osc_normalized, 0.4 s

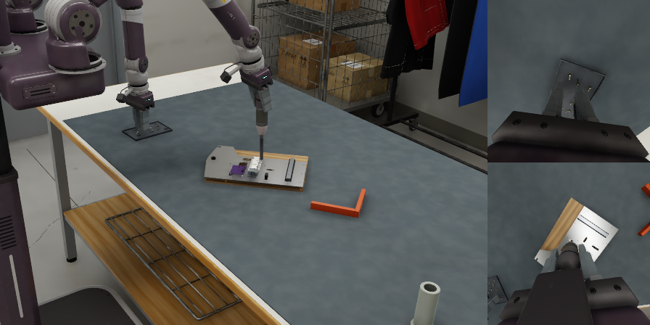R 607 -204 210, 30 -2 -95, -4 -100 0, 39. L 414 211 37, 4 1 -100, -22 98 0, 24. Base. Camera -422 -1491 845, 54 71 -45, 81 -59 2

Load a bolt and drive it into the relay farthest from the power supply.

[-0.007, 0.008, 0.001, 0.000, 0.000, 0.000, 0.38, 0.000, 0.000, 0.000, 0.000, 0.000, 0.000, 0.50, 0.000, 0.000, 0.000]
